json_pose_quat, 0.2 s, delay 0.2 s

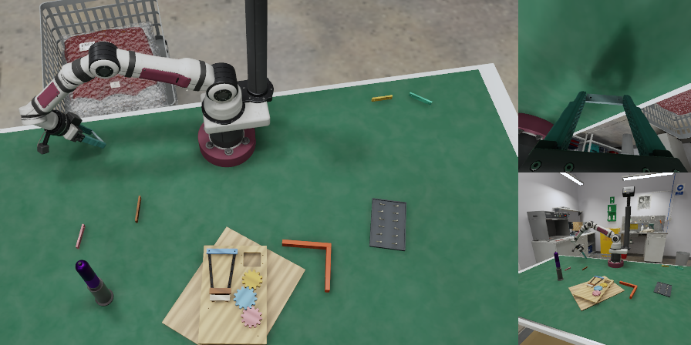R -57 -385 40, -21 45 -87, -83 -55 -9, 59. Camera 978 -49 1504, -50 7 -87, 16 99 -1
{"arm": {"position": [-0.057, -0.385, 0.040], "rotation": [0.155, -0.858, 0.448, 0.201], "gripper": 0.059}}

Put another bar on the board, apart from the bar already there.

{"arm": {"position": [0.012, -0.369, 0.060], "rotation": [0.295, -0.883, 0.360, 0.063], "gripper": 0.051}}
